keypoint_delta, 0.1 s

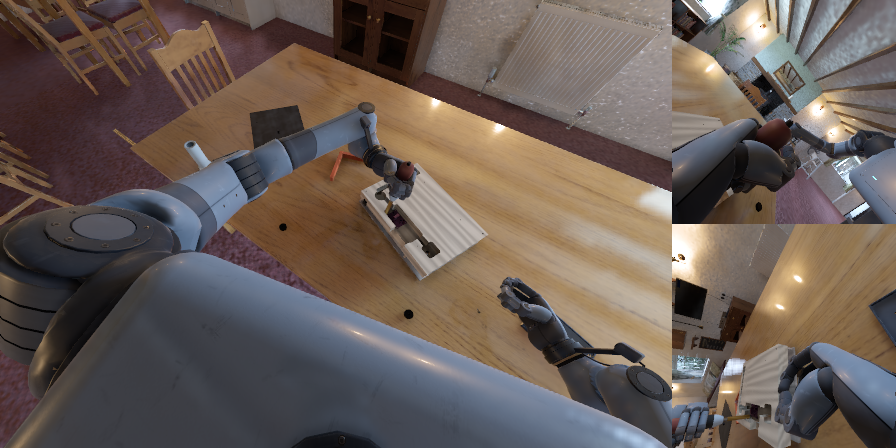R 378 528 122, -75 -1 67, 55 57 62, 0, tips 18 39 107, 24 50 109, 6 43 72, -13 41 64. L 142 429 293, -16 -3 -99, -99 0 16, 0, tips 38 -59 105, 24 -37 70, 6 -36 69, -13 -33 63. Base. Head 21 62. Camera 648, 0 88 47, 100 0 0

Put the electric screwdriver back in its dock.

R500500500t500500500i500500500m500500499r500500500 L501499501500502500500502500t499497498i497492487m504489490r503489490 B500500500
